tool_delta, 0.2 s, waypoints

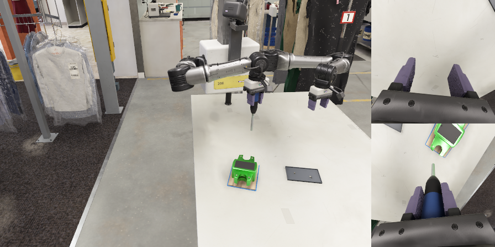R 286 539 1107, 0 100 -1, -90 0 -43, 31. L 634 639 1239, 0 100 0, -94 0 -34, 62. Base. Camera 878, -1 50 86, 100 3 0

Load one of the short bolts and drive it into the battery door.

R501500500500499501469 L500500500500500500500 B509555395
